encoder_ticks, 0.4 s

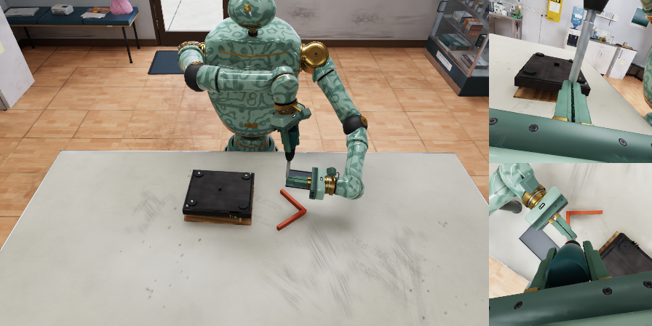R joints 116 -8 -85 63 127 -102 54, 537 133 283, 16 20 -97, 77 -64 0, 37. L joints 55 35 -47 64 -68 100 -127, 538 141 123, -16 -99 -1, -99 16 1, 1. Torso joints 245. Base. Camera 1397 13 991, -73 -3 -68, -3 100 0
3364,1958,1076,2769,3493,888,2659,37,2674,2449,1511,2772,1277,3180,598,1,245,0,0,2048

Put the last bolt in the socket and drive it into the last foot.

3366,1955,1077,2764,3500,882,2660,27,2673,2448,1513,2771,1281,3182,596,0,245,0,0,2048
